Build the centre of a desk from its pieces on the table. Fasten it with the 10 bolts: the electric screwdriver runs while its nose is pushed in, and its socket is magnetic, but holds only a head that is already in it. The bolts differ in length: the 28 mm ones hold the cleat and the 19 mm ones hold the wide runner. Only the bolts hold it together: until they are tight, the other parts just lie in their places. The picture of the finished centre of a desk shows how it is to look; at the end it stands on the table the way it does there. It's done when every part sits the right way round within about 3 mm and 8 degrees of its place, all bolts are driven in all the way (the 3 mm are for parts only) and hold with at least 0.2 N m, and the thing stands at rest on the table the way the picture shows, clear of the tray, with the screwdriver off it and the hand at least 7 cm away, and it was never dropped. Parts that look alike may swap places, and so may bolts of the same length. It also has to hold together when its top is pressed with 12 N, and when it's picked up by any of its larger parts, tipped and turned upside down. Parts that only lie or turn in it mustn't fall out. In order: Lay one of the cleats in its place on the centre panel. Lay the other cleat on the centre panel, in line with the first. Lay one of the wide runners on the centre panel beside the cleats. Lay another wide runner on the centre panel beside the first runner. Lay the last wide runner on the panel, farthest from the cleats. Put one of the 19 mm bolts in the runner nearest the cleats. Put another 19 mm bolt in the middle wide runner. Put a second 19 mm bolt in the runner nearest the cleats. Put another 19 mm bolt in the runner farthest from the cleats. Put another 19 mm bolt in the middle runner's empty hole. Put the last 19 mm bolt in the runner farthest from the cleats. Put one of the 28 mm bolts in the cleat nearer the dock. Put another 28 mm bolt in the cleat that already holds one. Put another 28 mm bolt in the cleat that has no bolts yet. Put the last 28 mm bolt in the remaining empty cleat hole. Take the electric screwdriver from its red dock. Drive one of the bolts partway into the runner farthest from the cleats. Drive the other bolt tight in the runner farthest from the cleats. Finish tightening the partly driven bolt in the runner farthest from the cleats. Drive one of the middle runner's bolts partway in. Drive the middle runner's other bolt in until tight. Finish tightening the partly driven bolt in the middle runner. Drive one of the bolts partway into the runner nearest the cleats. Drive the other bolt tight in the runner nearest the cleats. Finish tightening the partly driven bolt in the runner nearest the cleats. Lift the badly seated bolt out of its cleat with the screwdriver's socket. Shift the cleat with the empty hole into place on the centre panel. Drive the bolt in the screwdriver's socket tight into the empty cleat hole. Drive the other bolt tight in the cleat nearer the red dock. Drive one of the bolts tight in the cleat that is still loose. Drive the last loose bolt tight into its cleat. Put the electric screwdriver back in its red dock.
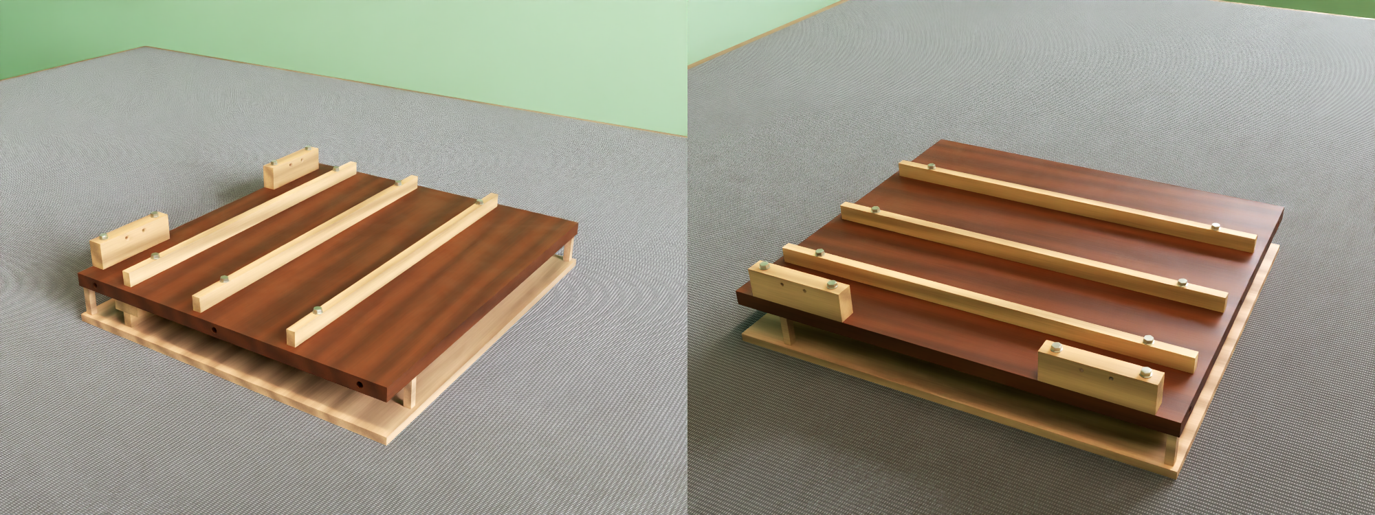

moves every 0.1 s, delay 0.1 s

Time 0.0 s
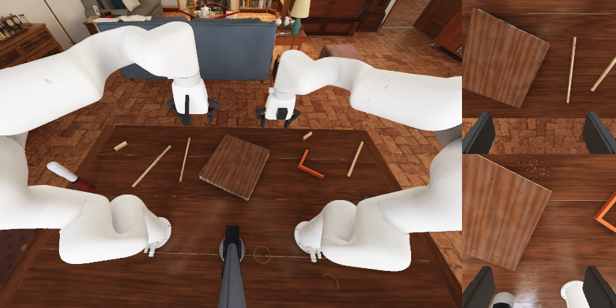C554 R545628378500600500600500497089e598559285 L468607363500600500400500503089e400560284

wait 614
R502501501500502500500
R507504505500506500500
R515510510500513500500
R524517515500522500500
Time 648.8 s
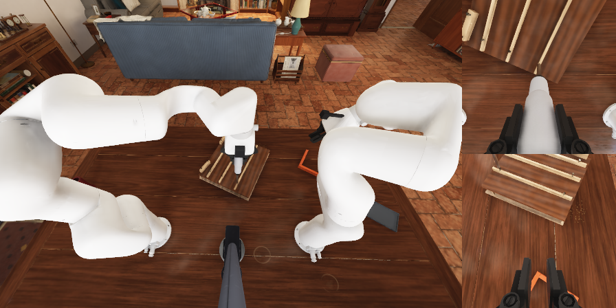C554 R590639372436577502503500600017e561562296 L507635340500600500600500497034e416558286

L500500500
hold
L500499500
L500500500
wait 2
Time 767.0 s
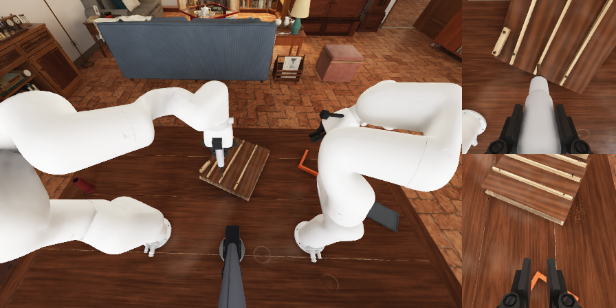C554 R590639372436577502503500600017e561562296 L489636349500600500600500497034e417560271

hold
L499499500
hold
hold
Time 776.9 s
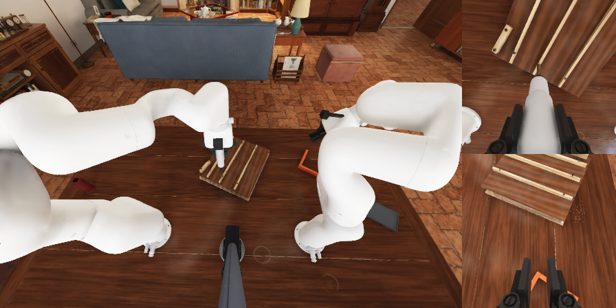C554 R590639372436577502503500600017e561562296 L488637350500600500600500504034e417560271

L500496500
L501495500
L501494500
L500494500
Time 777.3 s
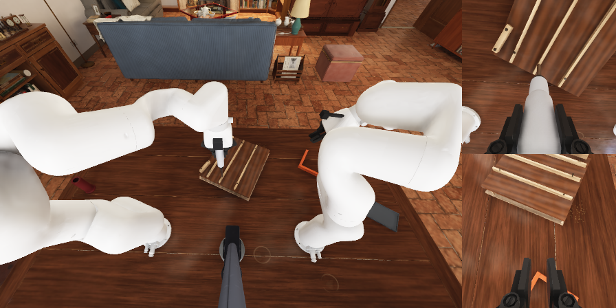C554 R590639372436577502503500600017e561562296 L488636349501600500600499504034e417560271

L500495501
L502492506
L506491512
L512492525500501500500
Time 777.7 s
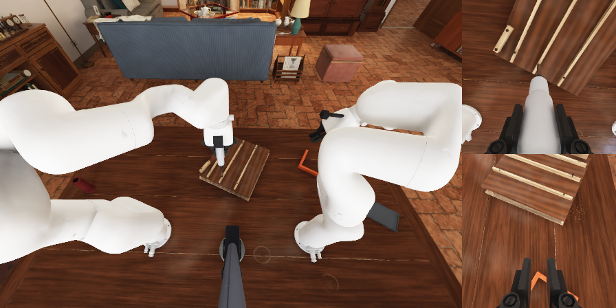C554 R590639372436577502503500600017e561562296 L489634350500600500600500504034e418560272

L517495535500502500500
L520497541500502500500
L522497542
L522497542501502500500
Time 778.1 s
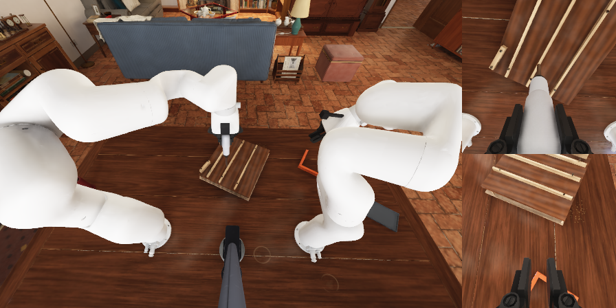C554 R590639372436577502503500600017e561562296 L496632364500600499600500502034e424558287

L521497544
L520495542500501499500
L521494543500502499500
L521494542501502500500
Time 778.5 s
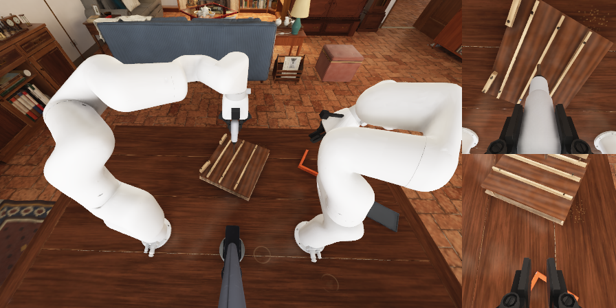C554 R590639372436577502503500600017e561562296 L505630383500600499600500500034e430561306

L520495538
L518497532501501500500
L513499524
L507499511
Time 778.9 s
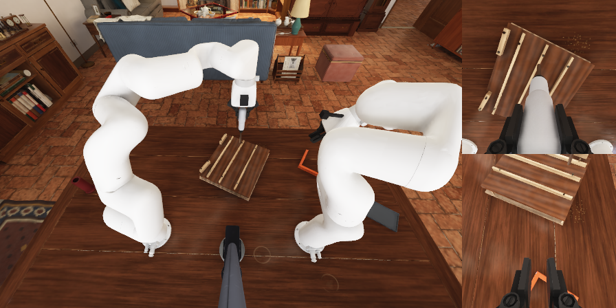C554 R590639372436577502503500600017e561562296 L513629399500600499600500498034e439570323

hold
L501498500
hold
hold
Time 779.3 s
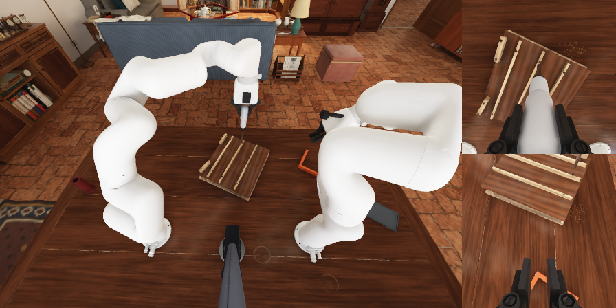C554 R590639372436577502503500600017e561562296 L515629402500600500600500497034e441572326

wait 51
L500501500
L500504500
L500505500
L501505501
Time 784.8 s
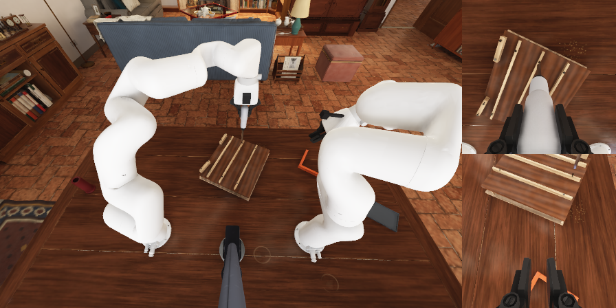C554 R590639372436577502503500600017e561562296 L515630402500600500600500497034e440572326

L501504501
L500505500
L500505500
L500504500
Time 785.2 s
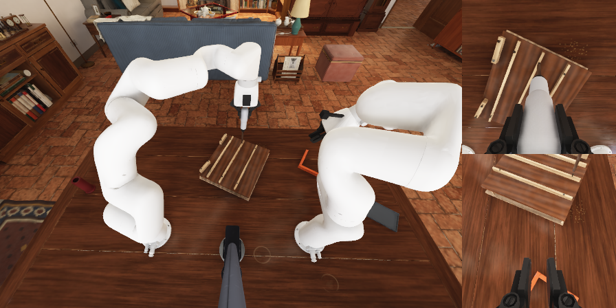C554 R590639372436577502503500600017e561562296 L515633402500600500600500497034e441572326

L501503500
hold
hold
hold
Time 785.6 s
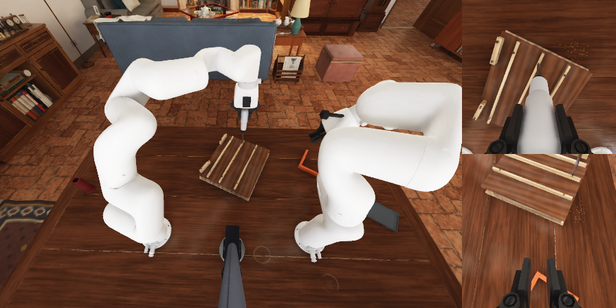C554 R590639372436577502503500600017e561562296 L515634402500600500600500498034e441572326

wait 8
L500500500
hold
hold
hold
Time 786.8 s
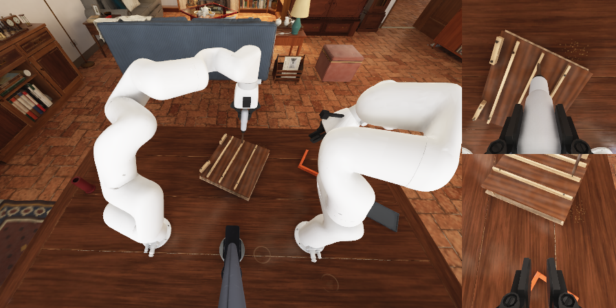C554 R590639372436577502503500600017e561562296 L516635402500600500600500497034e441572326

L500500500
hold
L500500500
hold
L500500500
hold
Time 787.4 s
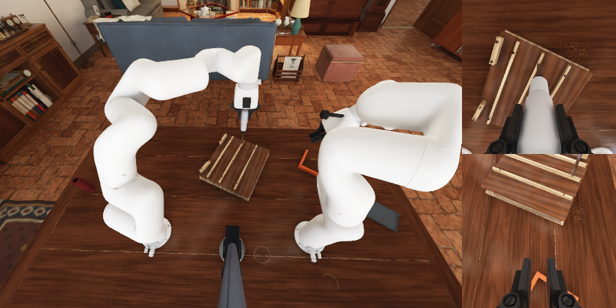C554 R590639372436577502503500600017e561562296 L516635402500600500600500497034e441572326

hold
L500500500
hold
hold
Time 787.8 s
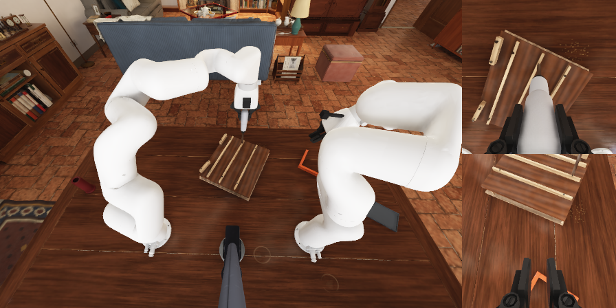C554 R590639372436577502503500600017e561562296 L515636402500600500600500497034e440572326

hold
L500499500
hold
L500500500
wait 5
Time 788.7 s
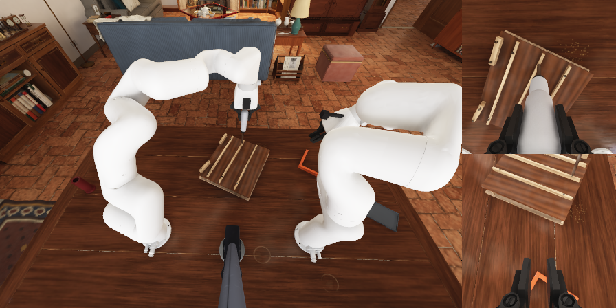C554 R590639372436577502503500600017e561562296 L515636402500600500600500497034e440572326

Le505499495
hold
L500499500
hold
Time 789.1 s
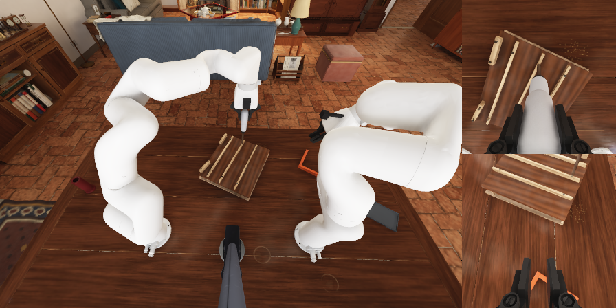C554 R590639372436577502503500600017e561562296 L515636402500600500600500498034e442572325

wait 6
L500499501
L499500501
L498500502
L498500502
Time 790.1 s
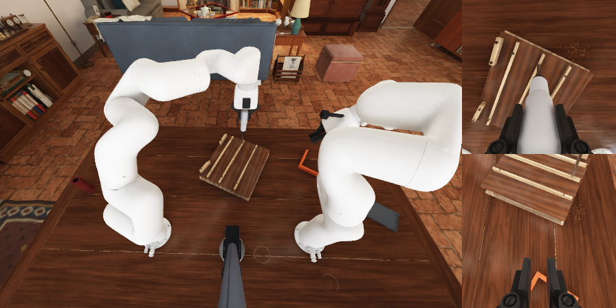C554 R590639372436577502503500600017e561562296 L515636403500600500600500497034e442572325

L498500501
hold
hold
L500500499
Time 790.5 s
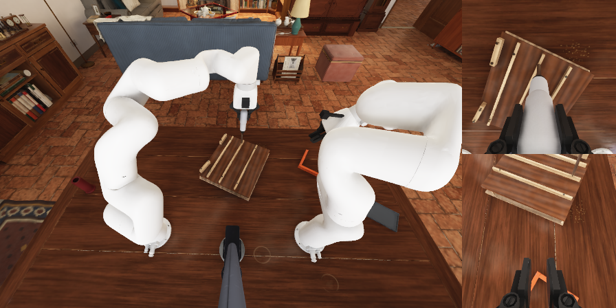C554 R590639372436577502503500600017e561562296 L515636403500600500600500497034e441572325

L501500499
hold
L501499500
hold
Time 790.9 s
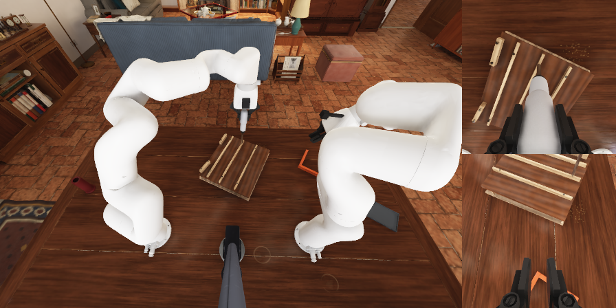C554 R590639372436577502503500600017e561562296 L515636403500600500600500498034e441572325

L501500501
L500500501
hold
L499499500
hold
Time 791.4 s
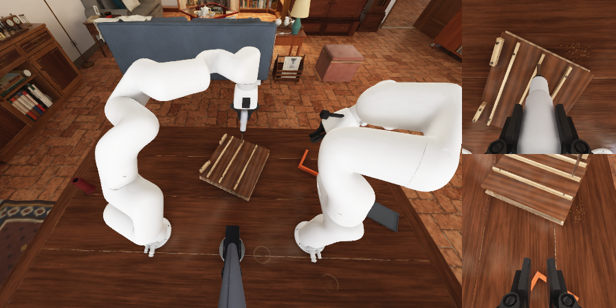C554 R590639372436577502503500600017e561562296 L515636403500600500600500497034e442572326

hold
hold
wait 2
Le503499497
L500500500
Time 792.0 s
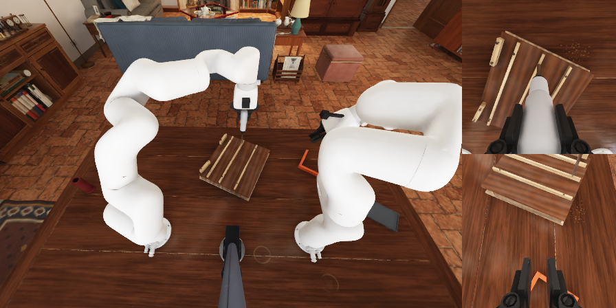C554 R590639372436577502503500600017e561562296 L515636403500600500600500498034e442572325

L500502499
L499503500
L499504500
L499505500
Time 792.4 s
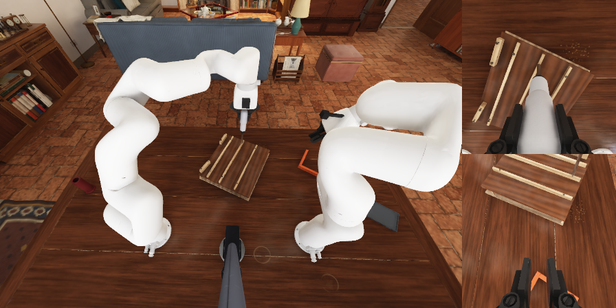C554 R590639372436577502503500600017e561562296 L515636403500600500600500497034e442572325

hold
L499505499
hold
hold
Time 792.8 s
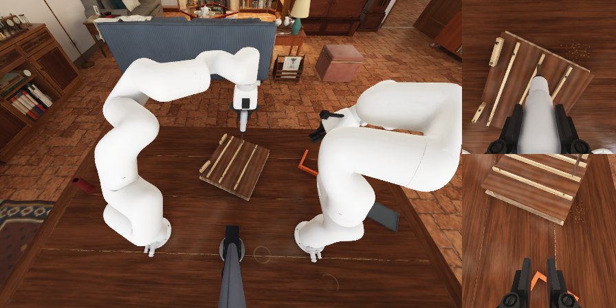C554 R590639372436577502503500600017e561562296 L515636403500600500600500497034e442572325

L499505500
hold
L499506499
hold
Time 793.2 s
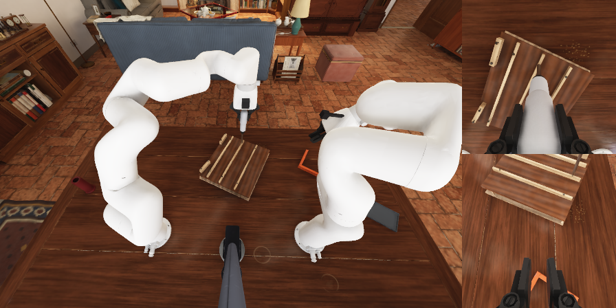C554 R590639372436577502503500600017e561562296 L515637403500600500600500497034e442572324

hold
hold
hold
L499506500
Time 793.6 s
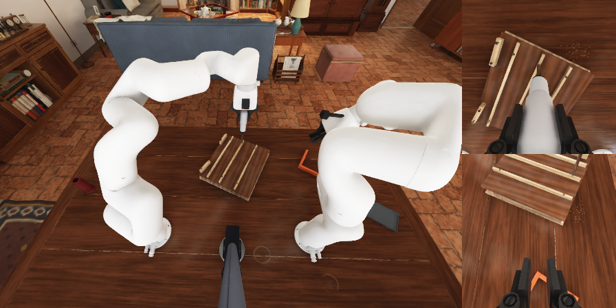C554 R590639372436577502503500600017e561562296 L515637403500600500600500497034e442571324

hold
hold
hold
hold
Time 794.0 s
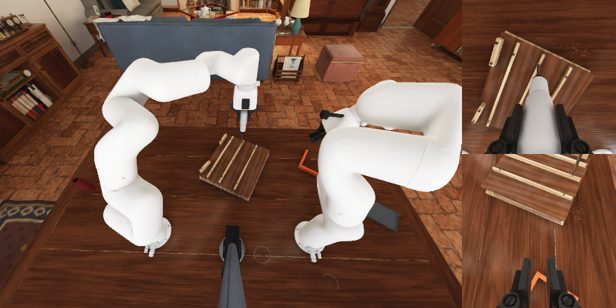C554 R590639372436577502503500600017e561562296 L515637403500600500600500497034e442572324

hold
hold
hold
hold
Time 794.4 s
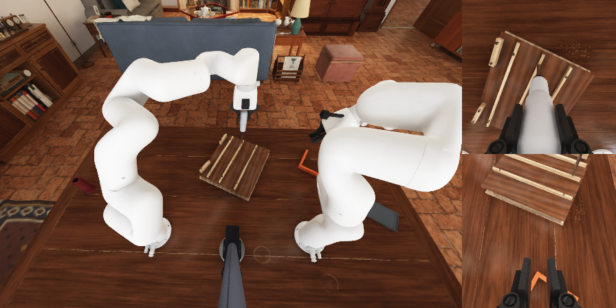C554 R590639372436577502503500600017e561562296 L515637403500600500600500497034e442572324

hold
hold
hold
hold
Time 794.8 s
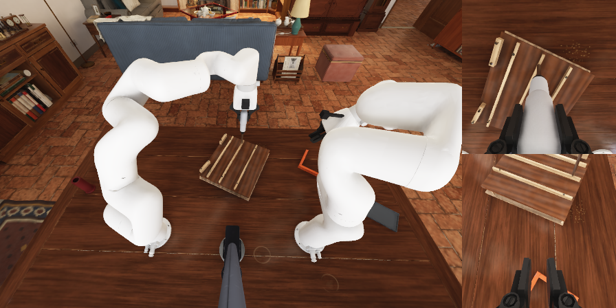C554 R590639372436577502503500600017e561562296 L515637403500600500600500497034e442571324

hold
L499506499
hold
hold
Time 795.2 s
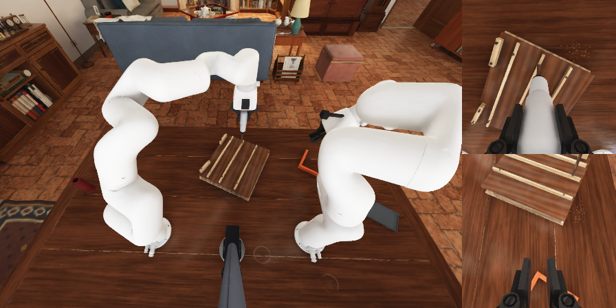C554 R590639372436577502503500600017e561562296 L515637403500600500600500498034e442571324

L499505500
hold
hold
hold
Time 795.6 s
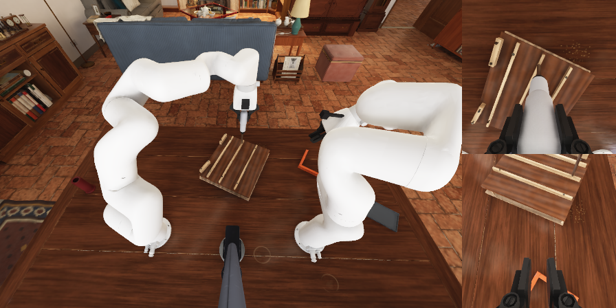C554 R590639372436577502503500600017e561562296 L515637403501600500600499497034e442571324

hold
L499506499
hold
hold
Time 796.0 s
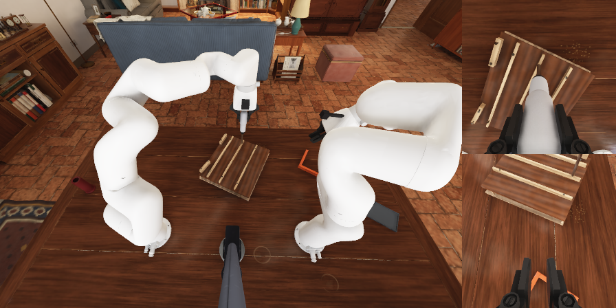C554 R590639372436577502503500600017e561562296 L515638403501600500600499498034e442571324

L499505500
hold
hold
hold
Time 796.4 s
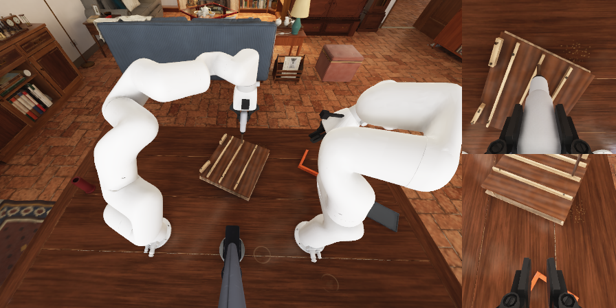C554 R590639372436577502503500600017e561562296 L515637403501600500600499497034e442571324

L499506499
hold
hold
hold
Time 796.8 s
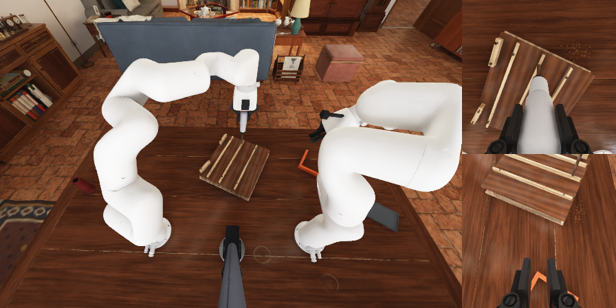C554 R590639372436577502503500600017e561562296 L515638403501600500600499498034e442571324

hold
hold
hold
L499506500
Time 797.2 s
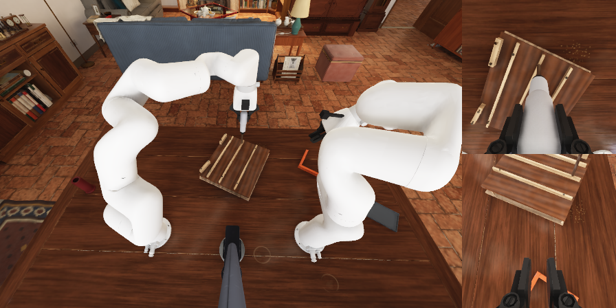C554 R590639372436577502503500600017e561562296 L515638403501600500600499498034e442571324

hold
hold
hold
hold
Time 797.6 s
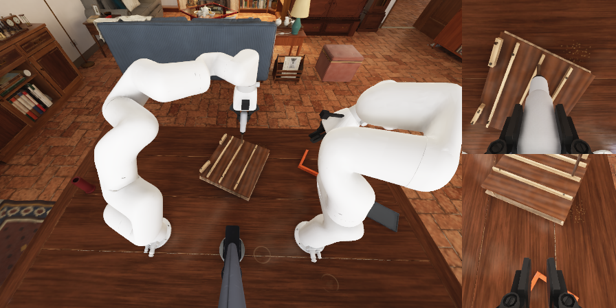C554 R590639372436577502503500600017e561562296 L515638403501600500600499497034e442572324

hold
hold
hold
hold
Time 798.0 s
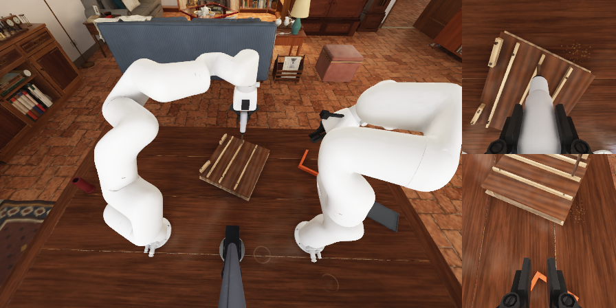C554 R590639372436577502503500600017e561562296 L515638403501600500600499497034e442572324

L499506499
hold
hold
hold
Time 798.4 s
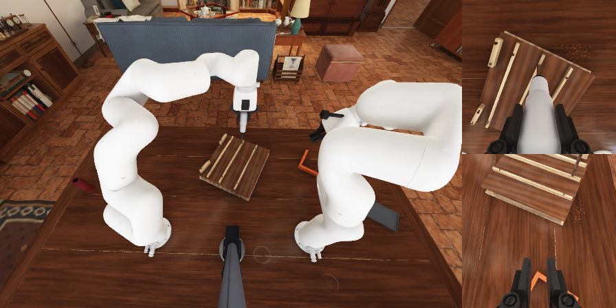C554 R590639372436577502503500600017e561562296 L515638403500600500600500498034e442571324

hold
hold
hold
hold
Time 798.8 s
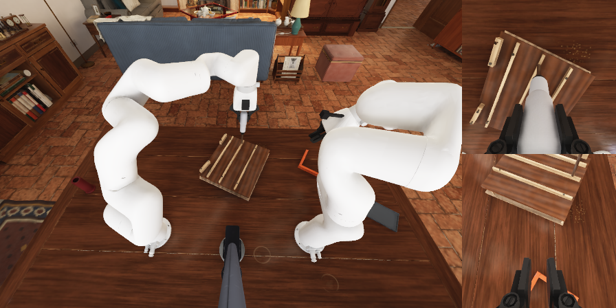C554 R590639372436577502503500600017e561562296 L515638403501600500600499498034e442571324

hold
L499506500
hold
hold
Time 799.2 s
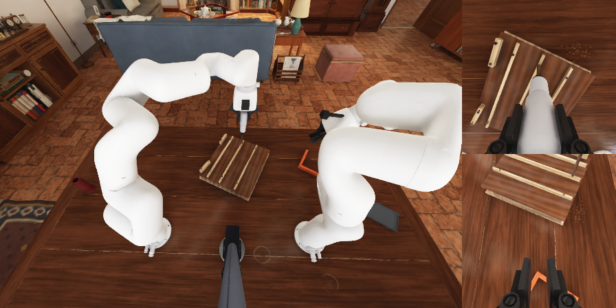C554 R590639372436577502503500600017e561562296 L515638403500600500600500498034e442572324

L499506499
hold
hold
hold
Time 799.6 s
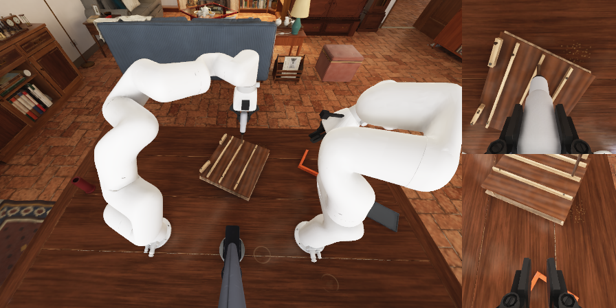C554 R590639372436577502503500600017e561562296 L515638403500600500600500498034e442572324

hold
hold
hold
hold
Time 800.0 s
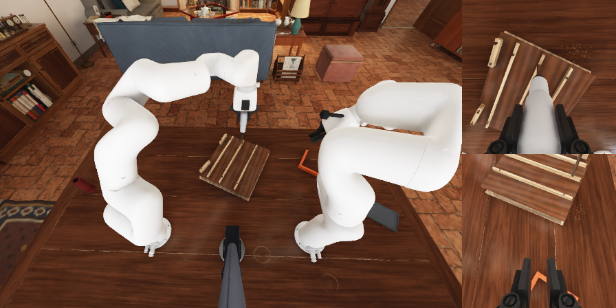C554 R590639372436577502503500600017e561562296 L515638403500600500600500498034e442572324

Le504499496
hold
hold
hold
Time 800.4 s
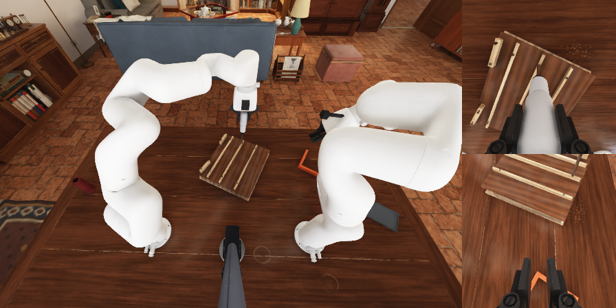C554 R590639372436577502503500600017e561562296 L515638403500600500600500498034e443571323

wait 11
L499504500500498500500
L500502500500495500500
L500501500500494500500
L501501500
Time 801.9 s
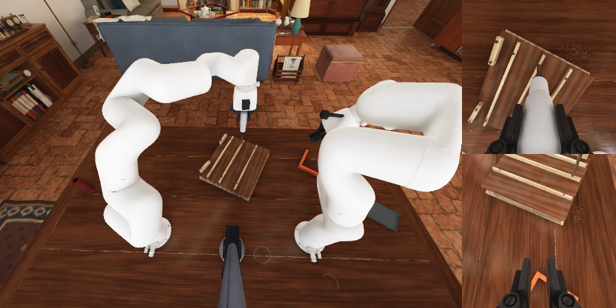C554 R590639372436577502503500600017e561562296 L515638403500600500600500502034e443571323

L500499500
L500499500
L500498500
L500496500
L500495500
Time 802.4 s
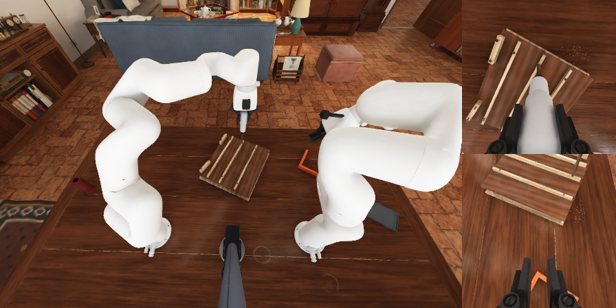C554 R590639372436577502503500600017e561562296 L515638403500600500600500504034e443571323

L500493500
L499490498
L497491492
L491492482
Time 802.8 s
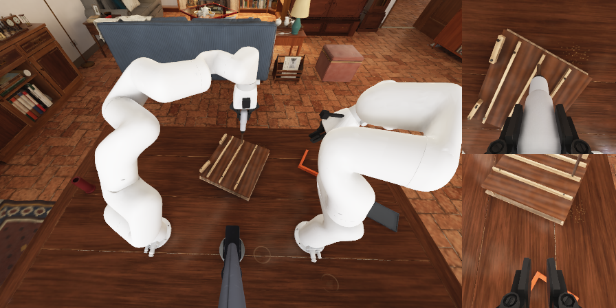C554 R590639372436577502503500600017e561562296 L515635403501600500600499504034e443571323

L485492470500501500500
L482492461500502500500
L481495455
L480496455499502501500
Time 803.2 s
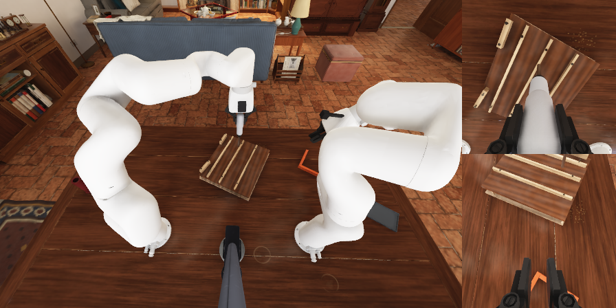C554 R590639372436576502503500600017e561562296 L509632391501600500600499502034e436564312

L479495458
L480496458500501500500
L480498457500502500500
L480498456
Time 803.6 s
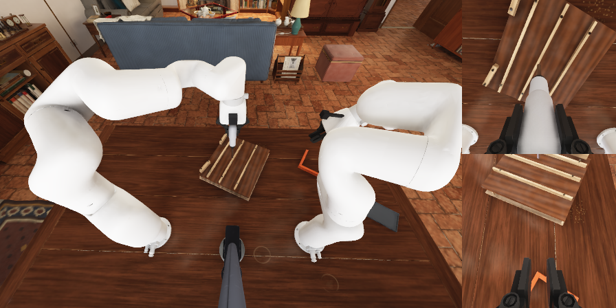C554 R590639372436576502503500600017e561562296 L500631372501600500600499500034e426558295

L479497457499502500500
L481497462
L484499469
L490499482
